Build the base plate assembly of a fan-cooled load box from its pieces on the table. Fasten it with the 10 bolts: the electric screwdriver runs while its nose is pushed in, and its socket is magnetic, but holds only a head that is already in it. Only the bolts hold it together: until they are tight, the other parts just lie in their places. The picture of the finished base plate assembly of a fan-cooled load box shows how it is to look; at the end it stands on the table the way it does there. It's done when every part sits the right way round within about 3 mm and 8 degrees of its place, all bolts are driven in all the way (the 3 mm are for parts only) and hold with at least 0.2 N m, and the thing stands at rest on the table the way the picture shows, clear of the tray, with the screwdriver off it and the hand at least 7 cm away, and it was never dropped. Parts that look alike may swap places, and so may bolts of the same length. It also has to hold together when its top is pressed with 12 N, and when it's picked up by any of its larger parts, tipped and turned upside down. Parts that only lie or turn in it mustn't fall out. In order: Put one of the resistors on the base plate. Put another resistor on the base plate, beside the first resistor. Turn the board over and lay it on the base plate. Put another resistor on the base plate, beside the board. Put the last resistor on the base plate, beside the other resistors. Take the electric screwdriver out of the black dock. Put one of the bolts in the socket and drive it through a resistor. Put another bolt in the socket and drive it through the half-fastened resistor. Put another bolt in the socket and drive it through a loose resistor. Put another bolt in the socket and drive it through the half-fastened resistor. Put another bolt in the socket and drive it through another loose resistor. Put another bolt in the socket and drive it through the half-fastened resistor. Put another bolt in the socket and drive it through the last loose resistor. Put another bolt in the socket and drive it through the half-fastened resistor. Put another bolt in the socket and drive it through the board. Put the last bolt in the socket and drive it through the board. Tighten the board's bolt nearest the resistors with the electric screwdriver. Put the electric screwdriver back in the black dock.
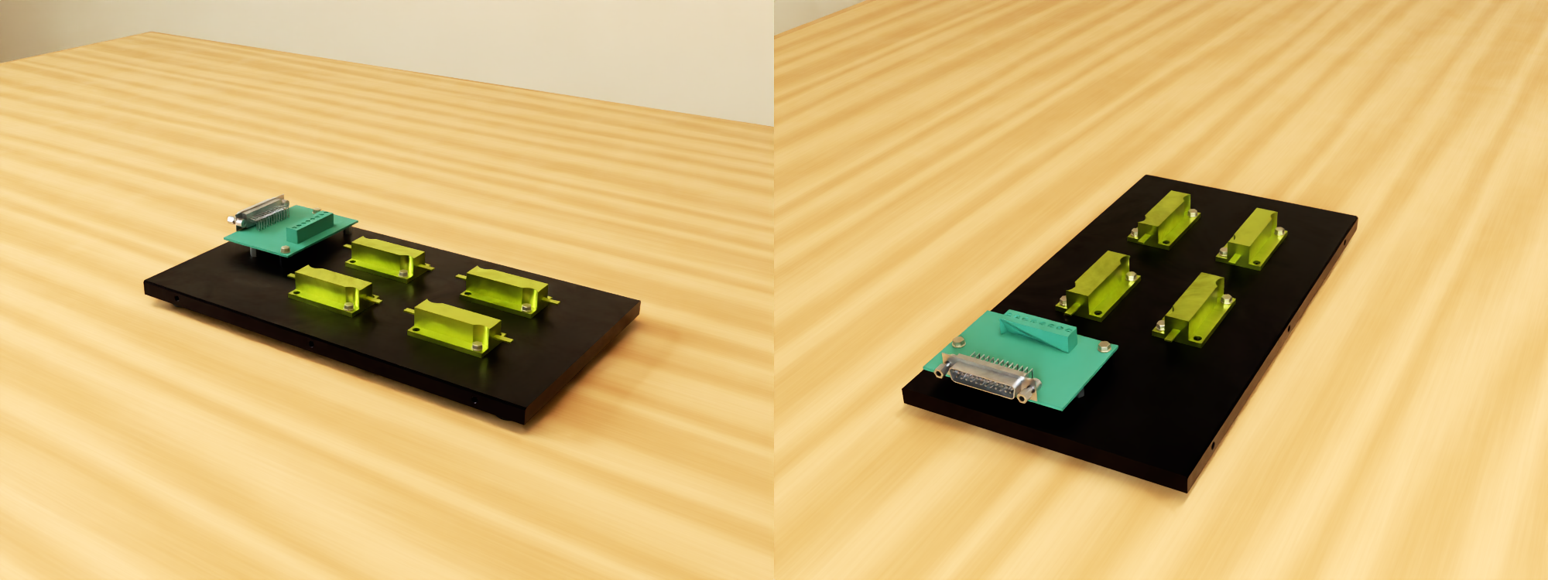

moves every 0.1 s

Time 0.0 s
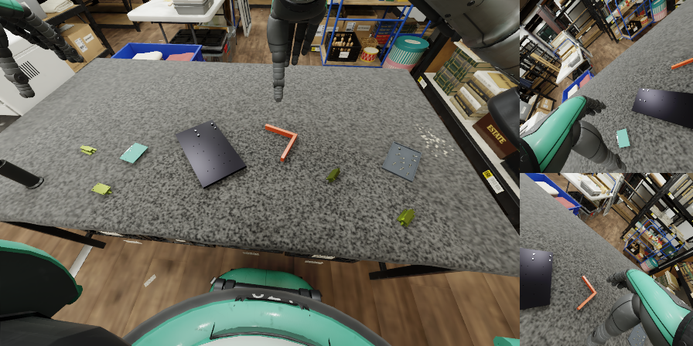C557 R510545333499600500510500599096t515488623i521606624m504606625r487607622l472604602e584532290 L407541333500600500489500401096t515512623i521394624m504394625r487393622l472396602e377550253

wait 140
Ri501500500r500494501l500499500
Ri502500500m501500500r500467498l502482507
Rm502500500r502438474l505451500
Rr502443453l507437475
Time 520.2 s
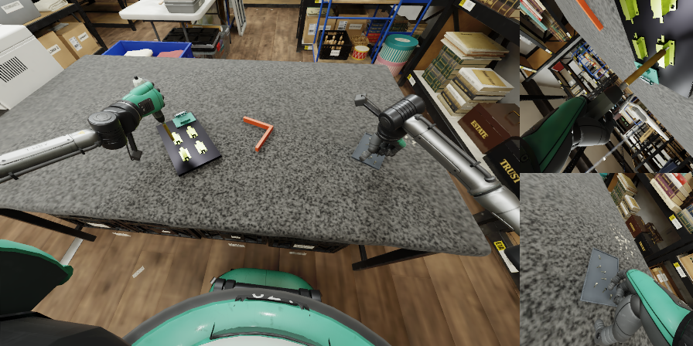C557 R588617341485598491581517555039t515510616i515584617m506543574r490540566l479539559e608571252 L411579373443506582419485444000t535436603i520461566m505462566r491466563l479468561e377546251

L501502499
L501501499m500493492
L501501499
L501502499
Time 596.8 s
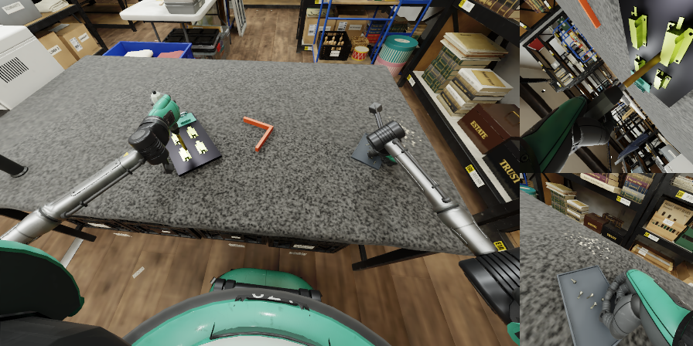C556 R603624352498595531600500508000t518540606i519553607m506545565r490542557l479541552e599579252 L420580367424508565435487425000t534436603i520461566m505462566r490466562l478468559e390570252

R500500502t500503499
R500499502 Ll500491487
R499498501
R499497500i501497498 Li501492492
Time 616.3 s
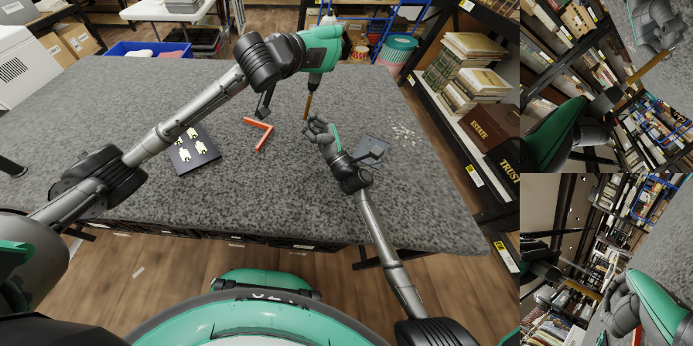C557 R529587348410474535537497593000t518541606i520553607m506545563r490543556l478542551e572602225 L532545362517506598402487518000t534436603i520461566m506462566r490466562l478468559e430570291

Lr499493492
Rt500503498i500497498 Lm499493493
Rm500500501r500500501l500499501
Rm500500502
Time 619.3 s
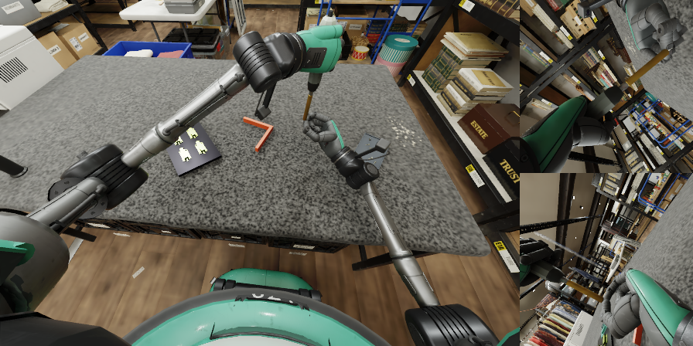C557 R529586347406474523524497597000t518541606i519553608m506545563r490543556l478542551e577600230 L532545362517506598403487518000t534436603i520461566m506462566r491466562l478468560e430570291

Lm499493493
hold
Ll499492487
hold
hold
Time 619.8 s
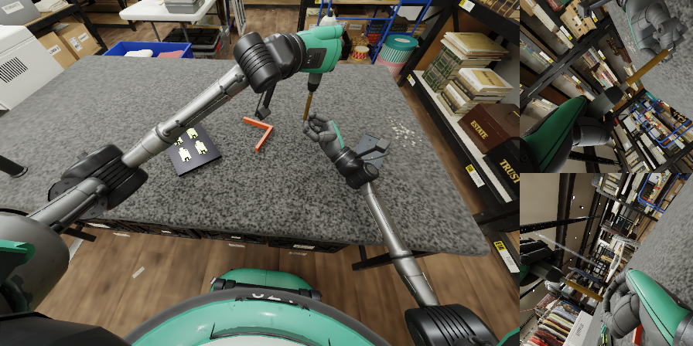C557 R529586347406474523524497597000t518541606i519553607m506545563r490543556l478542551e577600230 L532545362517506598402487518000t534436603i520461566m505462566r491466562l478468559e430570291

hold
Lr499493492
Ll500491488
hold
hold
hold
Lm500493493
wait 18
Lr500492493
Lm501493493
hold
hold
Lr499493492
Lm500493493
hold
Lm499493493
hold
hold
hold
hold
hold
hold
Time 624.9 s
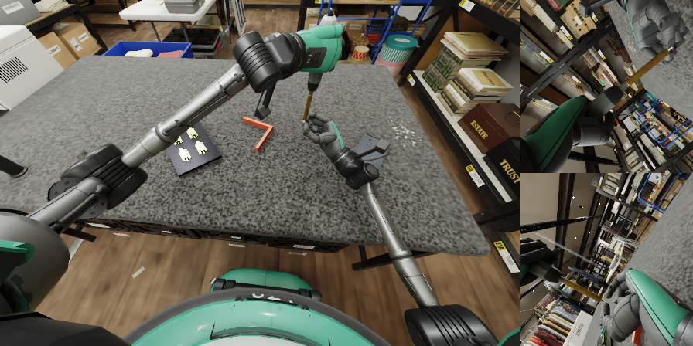C557 R529587347406474523524497597002t517535606i518560608m506544573r490541562l478540557e577600229 L532545362517506598402487518000t534436603i520461566m505462566r490466562l478468559e430570291

R512501497500499499500t500499500m500500502r500500502 L494494499
R519503495500499497500m500500501r500500502 L485492498
R525505494501498494500l500500501 L475491498499498500500r499493492l499491489
R530507493501497487500r500500502 L465493501499495500500
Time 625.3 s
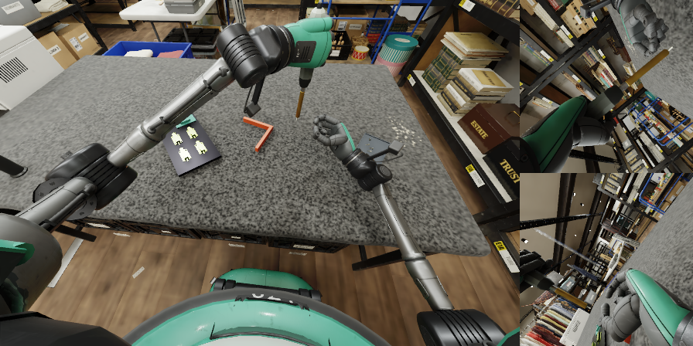C557 R537589345404480521522495597003t517534606i518560608m506544574r490541564l478540558e581599228 L525542362516506599402487516000t534436603i520461566m505462566r490466562l478468559e426568290

R532508493501496481500 L459497504499492500500
R530508495501495474500r500499502l501499501e546476502 L455501507500487500500
R527508496501494469500t500498500i500502500 L453504509500483500500
R525508497501493467500 L450506510500480500500
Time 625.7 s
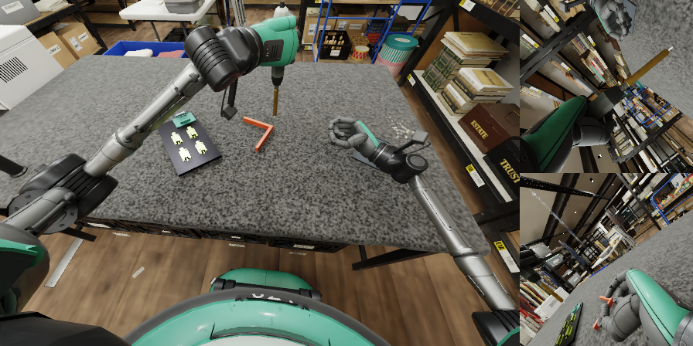C557 R549594343402516514512488599004t517533606i518561608m506544574r490540566l479539560e598590229 L506542365498506600401487498000t534436603i520461566m505462566r490466562l478468560e417570285

R524507496501493468500t500496500i499504500 L448508510500478500500m501493492
R522507496501493469500t500493500i499507500 L449510507499477500500l500492488
R521507495501494470500t500496500i499503500 L450510504499477500500
R519508495501494471500t499493501i499507500 L451511500500478500500r500493492
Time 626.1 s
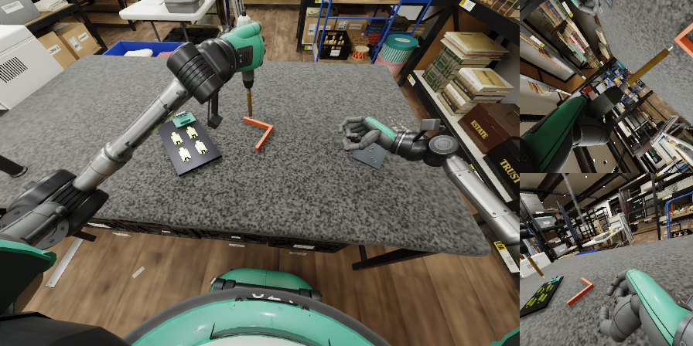C557 R559599341417555506497484599012t517528606i517566608m506544574r490540566l479539560e611578231 L485546367469506595406487470000t534436603i520461566m506462566r490466562l478468559e412574280

R518508494500496473500t500497500i500503500 L451513497500478500500m500493493
R517508495498500477500t499492501i499508500 L451515495500478500500
R517508496495506480500t500497500i500502500 L451517494499478500500
R517509496491514484500t499493500i499506500 L453519491499479500500m499493493
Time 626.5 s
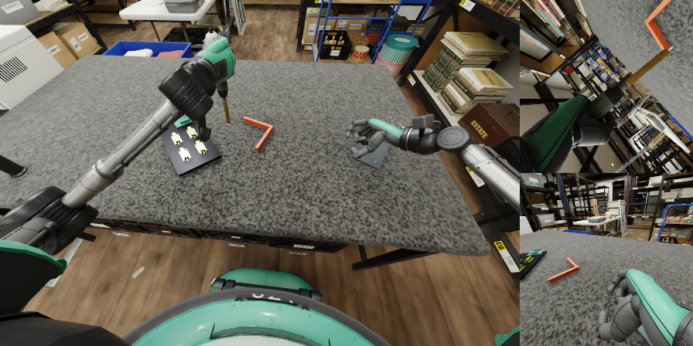C557 R566603340438578505496491599022t517521607i517573608m506544574r490540566l479539560e618568231 L464553365443506582418487444000t534436603i520461566m506462566r491466562l478468559e408577273

R517509496489520487500t498490505i498510505 L454520487500480500500
R517509495487526490500t499488508i499510507 L454521485500480500500
R517507495486530492500t499492507i499508507 L454521483500481500500
R517507495486532493500t499496504 L456520481499482500500
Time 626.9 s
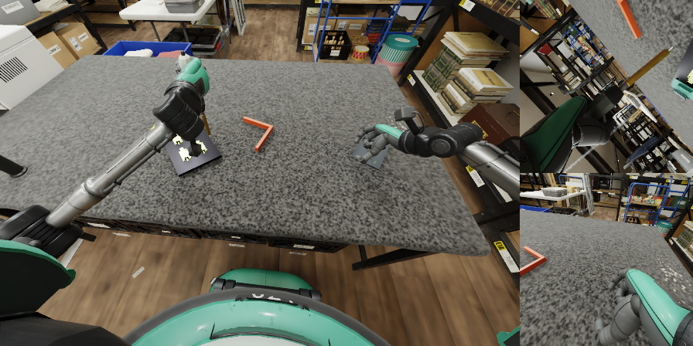C557 R574607338452587510532507595039t515510615i515584615m506544574r490540566l479539560e621562230 L445561358424506565435487425000t534436603i520461566m505462566r491466562l478468559e403579265

R517507496486532493500 L457520480500483500500r499493492
R517508496486532493500t500500501 L457521480500486500500
R516508496486532493500 L458521482500490500500
R516509497485532493500 L462521486499494500500
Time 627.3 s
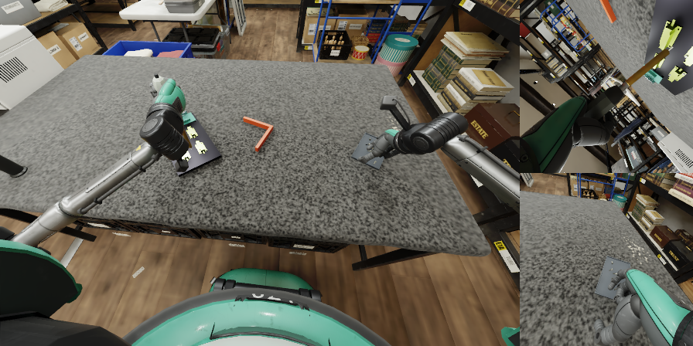C557 R581610336465593512570518569039t515510616i515584616m506544574r490540566l479539560e618566234 L428570350415505552448487416000t534436603i520461566m505462566r491466562l478468559e394578254

R516509498485531493500 L470521491
R516510497485531493500 L478519495499498499500
R515510497485530493500e480509531 L485515498
R513509497486528494500 L493510499
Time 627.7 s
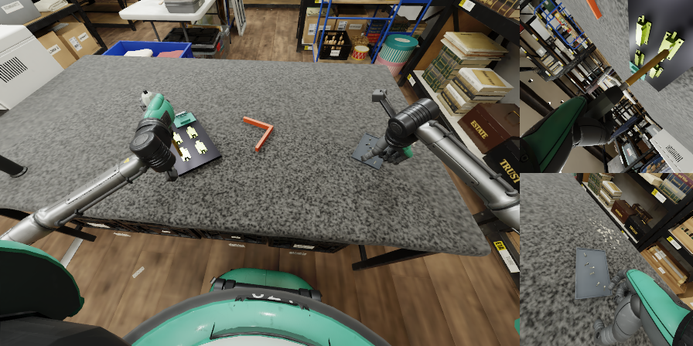C557 R589614335478597505593520530039t515510616i515584616m506544574r490540566l479539560e611572245 L420577348414506550449487415000t534436603i520461566m505462566r491466562l478468559e388573247

R511507498488523495500 L498507500
R508506498491516496500
R505503499494510497500 L500500499
R503501499 L500499499500500499500
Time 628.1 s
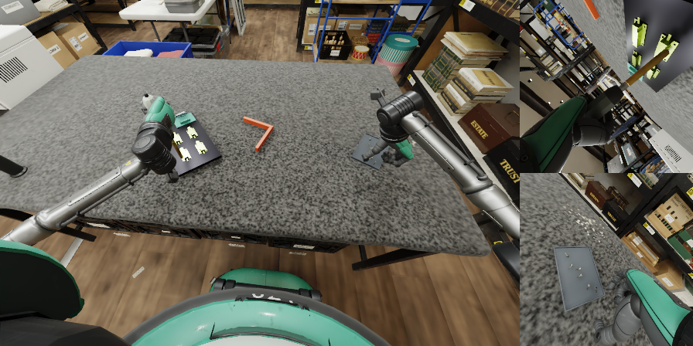C557 R592616335483599499598517508039t515510616i515584616m506544574r490540566l479539560e605573253 L420578348414506550450487415000t534436603i520461566m505462566r491466562l478468559e388574246

R501500499499502500500
Ll500492487
Lm500493493
hold
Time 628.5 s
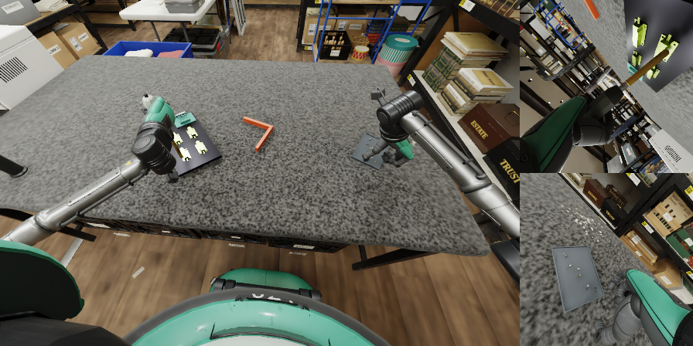C557 R592616335483598499598517507039t515510616i515584616m506544574r490540566l479539560e605573253 L420579348414506550449487415000t534436603i520461566m505462566r491466562l478468559e388574246

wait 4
Ll500491488
hold
Lr499492493
hold
hold
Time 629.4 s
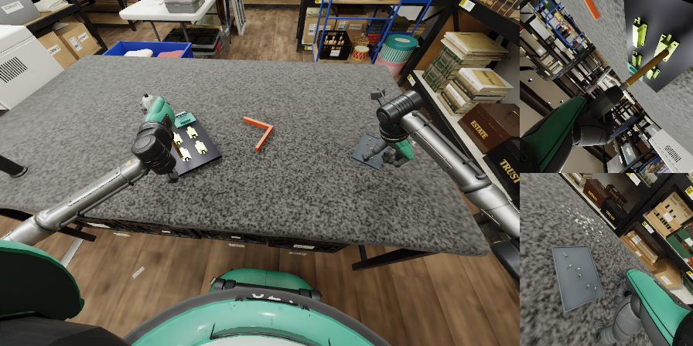C557 R592616335483598499598517507039t515510616i515584616m506544574r490540566l479539560e605573253 L420579348414506550449487415000t534436603i520461566m505462566r491466562l478468559e388574246

Ll500492488
hold
L499499500
L499500500r499493492
L499501501
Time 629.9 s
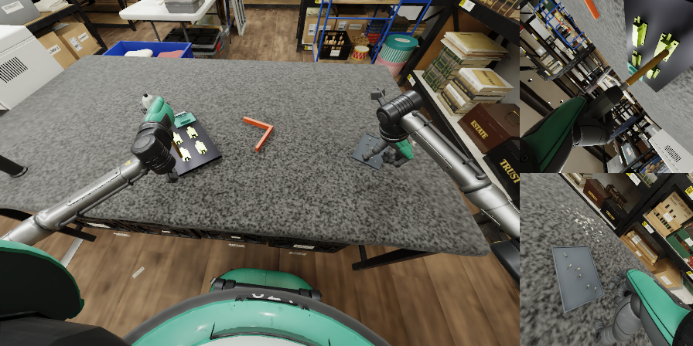C557 R592616335483598499598517507039t515510616i515584616m506544574r490540566l479539560e605573253 L419579348414506550450487415000t534436603i520461566m505462566r491466562l478468559e388573246

L499502502
hold
L499501501
L499502500l500492489
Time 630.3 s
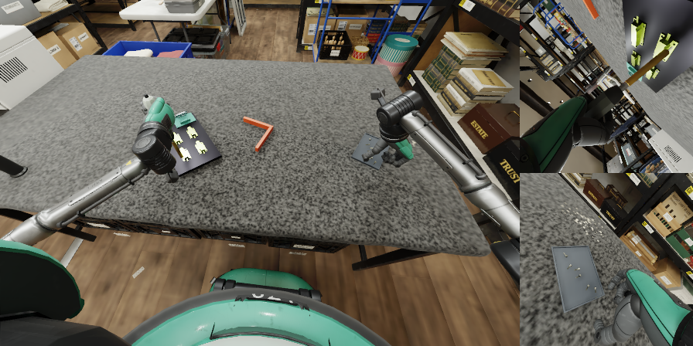C557 R592616335483598499598517507039t515510616i515584616m506544574r490540566l479539560e605573253 L419579349414506550449487415000t534436603i520461566m505462566r490466562l478468559e388574246

L499503500
L499502500m500492494
L500501500
L500501500
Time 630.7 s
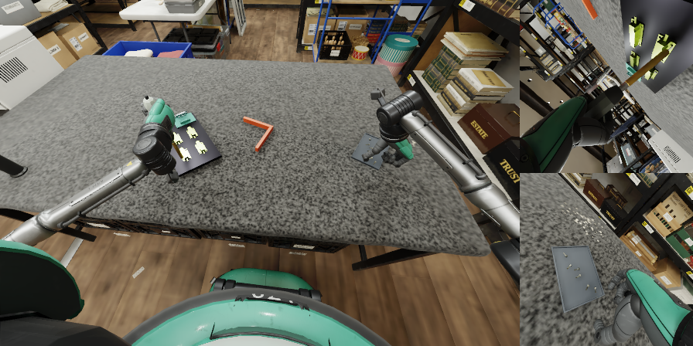C557 R592616335483598499598517507039t515510616i515584616m506544574r490540566l479539560e605573253 L419581349414506550449487415000t534436603i520461566m505462566r490466562l478468559e388574246

hold
Lm500493493
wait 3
L501500500
L502499499
L502499498
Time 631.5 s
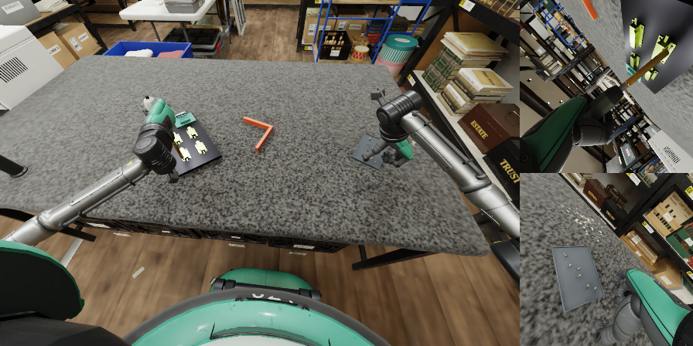C557 R592616335483598499598517507039t515510616i515584616m506544574r490540566l479539560e605573253 L419581349414507550449487415000t534436603i520461566m506462566r490466562l478468559e388574246

L501499499501500500500
hold
L499499501
Lm500493492
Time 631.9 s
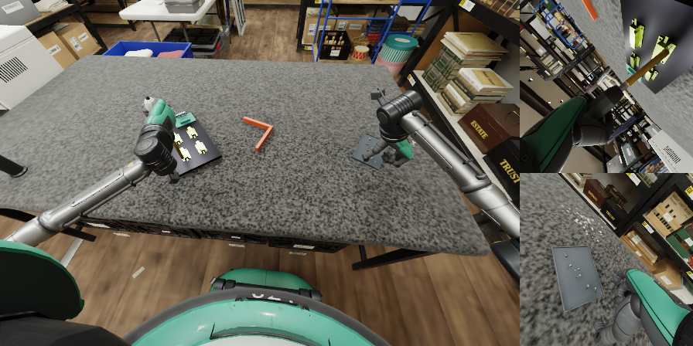C557 R592616335483598499598517507039t515510616i515584616m506544574r490540566l479539560e605573253 L419581349414506550449487415000t534436603i520461566m506462566r490466562l478468559e389574246

L499500500r500493492
L499500499
L500501498l499493488
hold
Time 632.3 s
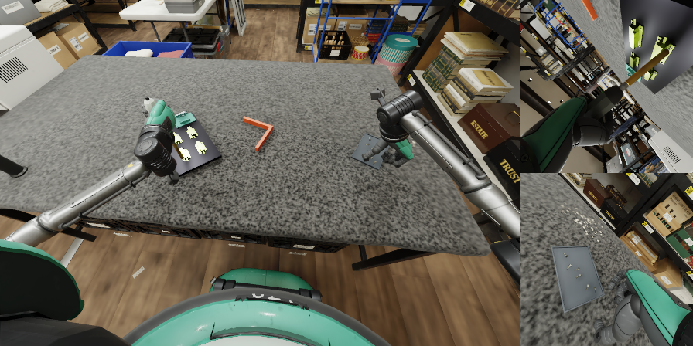C557 R592616335483598499598517507039t515510616i515584616m506544574r490540566l479539560e605573253 L419581349414506550449488415000t534436603i520461566m506462566r491466562l478468559e388574246

L501501499
L501501500m500493493r499493492
L501501501
L501500502l500492488
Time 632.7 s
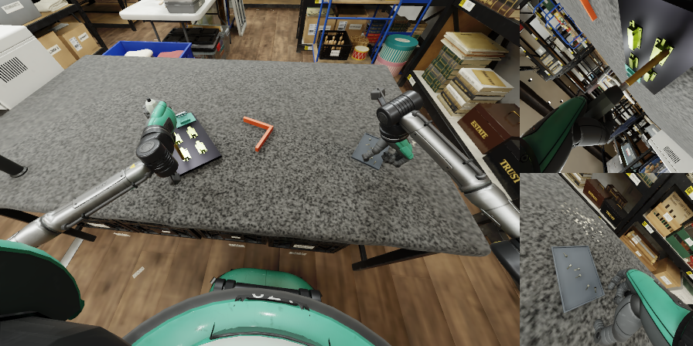C557 R592616335483598499598517507039t515510616i515584616m506544574r490540566l479539560e605573253 L419582349414506550450487415000t534436603i520461566m506462566r491466562l478468559e389575246

L499500502
hold
L499501499
hold
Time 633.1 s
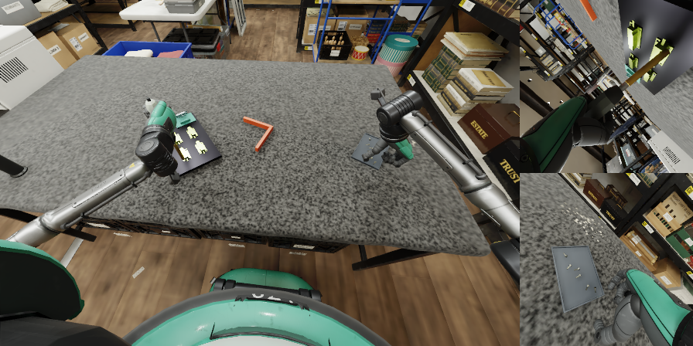C557 R592616335483598499598517507039t515510616i515584616m506544574r490540566l479539560e605573253 L419582349414507550449487415000t534436603i520461566m506462566r491466562l478468559e389574246

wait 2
Ll500492488
hold
Le518526485
Lm499493493
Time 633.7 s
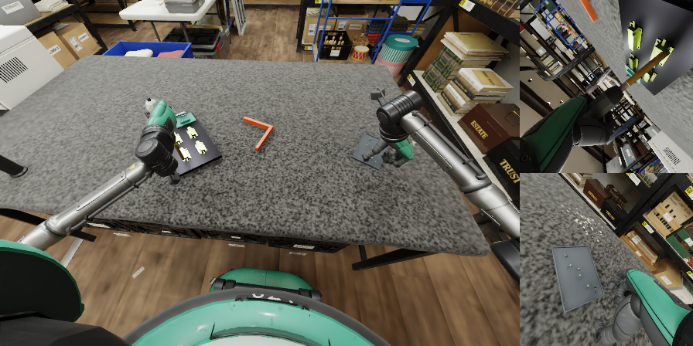C557 R592616335483598499598517507039t515510616i515584616m506544574r490540566l479539560e605573253 L419582349414507550449487415000t534436603i520461566m506462566r491466562l478468559e391577244

L499499499
L500496499l501493488
hold
hold
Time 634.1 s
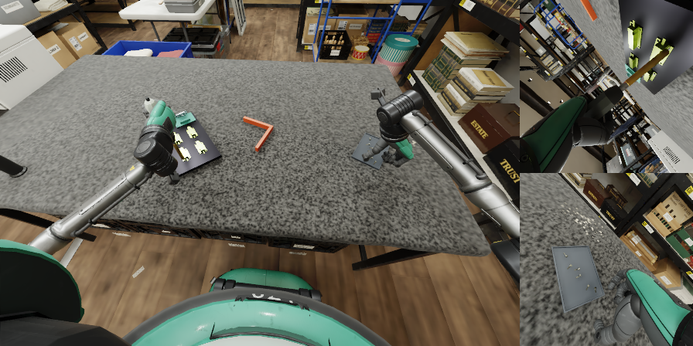C557 R592616335483598499598517507039t515510616i515584616m506544574r490540566l479539560e605573253 L419582349414507550449487415000t534436603i520461566m505462566r491466562l478468559e393581242

L499500500
L499501500
L498503500
L498503501
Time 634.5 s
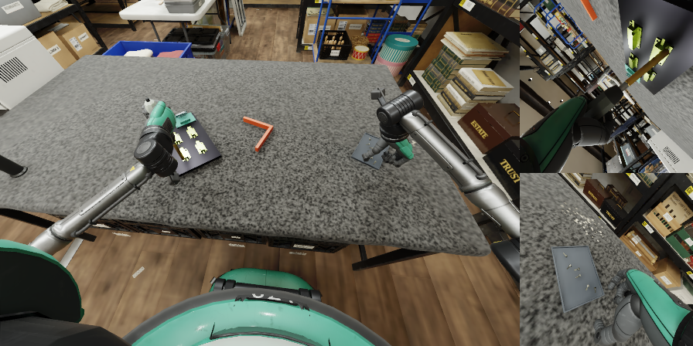C557 R592616335483598499598517507039t515510616i515584616m506544574r490540566l479539560e605573253 L419582349414507550449488415000t534436603i520461566m505462566r491466562l478468559e393581242

L498504501m500493493l499491488
L499505501
hold
hold
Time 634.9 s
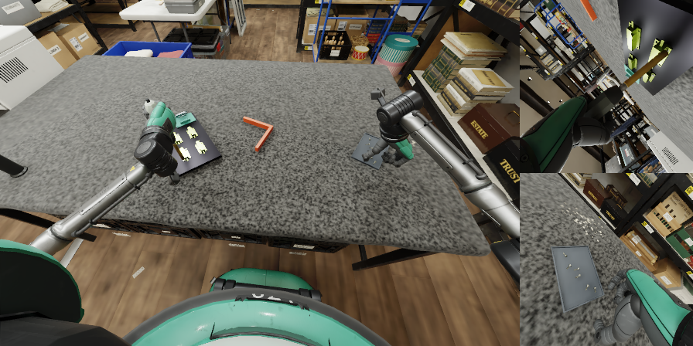C557 R592616335483598499598517507039t515510616i515584616m506544574r490540566l479539560e605573254 L418583349414508550449488415000t534436603i520461566m505462566r491466562l478468559e393581242

hold
hold
hold
hold
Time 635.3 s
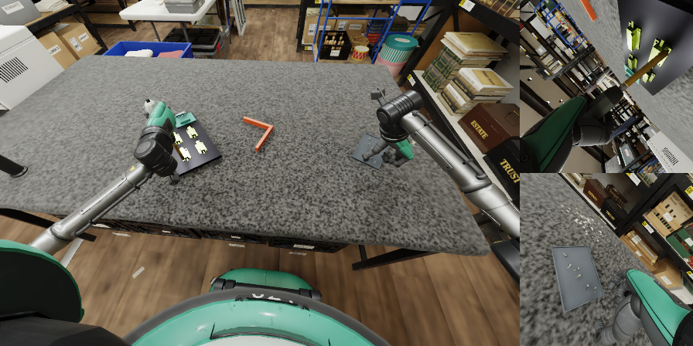C557 R592616335483598499598517507039t515510616i515584616m506544574r490540566l479539560e605573254 L418583349414508550449488415000t534436603i520461566m505462566r491466562l478468559e393581242

hold
L499504500
Lm501492493l500491488
hold
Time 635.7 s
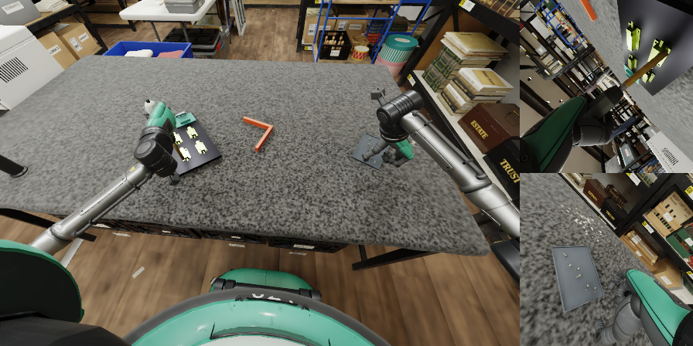C557 R592616335483598499598517507039t515510616i515584616m506544574r490540566l479539560e605573254 L418583349414508550449488415000t534436603i520461566m506462566r491466562l478468559e393581242

hold
hold
hold
hold
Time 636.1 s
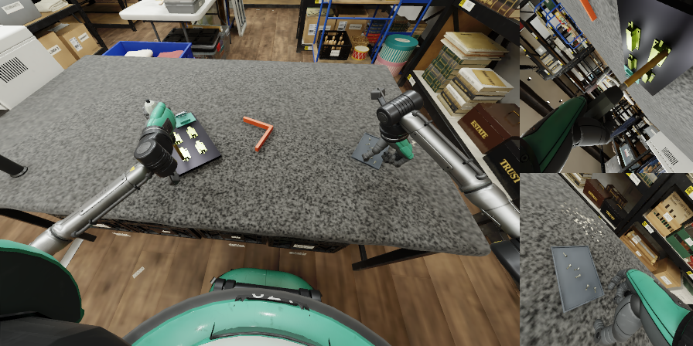C557 R592616335483598499598517507039t515510616i515584616m506544574r490540566l479539560e605573254 L418583349414508550449488415000t534436603i520461566m506462566r491466562l478468559e393581242

L499504501m499492493
hold
L500504500
L500504500
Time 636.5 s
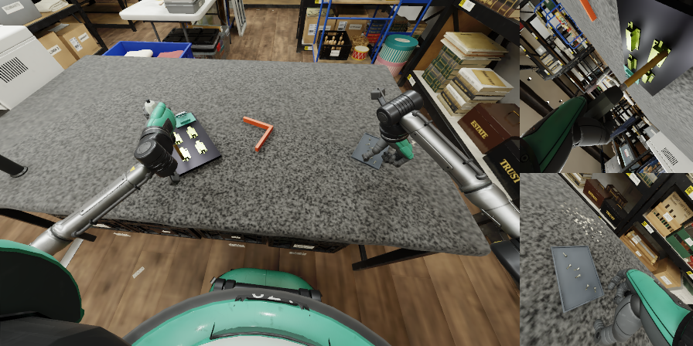C557 R592616335483598499598517507039t515510616i515584616m506544574r490540566l479539560e605573254 L418583349414508550449488415000t534436603i520461566m505462566r491466562l478468559e393581242

L499505500
hold
hold
hold
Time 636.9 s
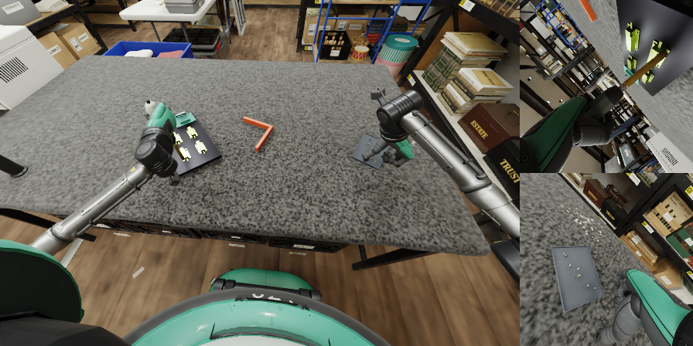C557 R592616335483598499598517507039t515510616i515584616m506544574r490540566l479539560e605573254 L418584349414508550449488415000t534436603i520461566m505462566r491466562l478468559e393581242

hold
L500505500
hold
hold
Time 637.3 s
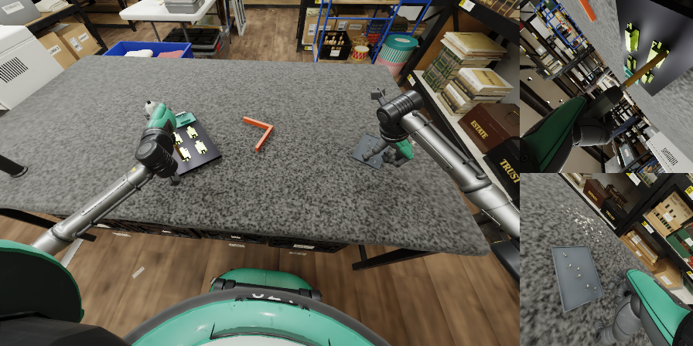C557 R592616335483598499598517507039t515510616i515584616m506544574r490540566l479539560e605573254 L418584349414508550449488415000t534436603i520461566m505462566r491466562l478468559e393581242

hold
L499505501
hold
Lm501493493
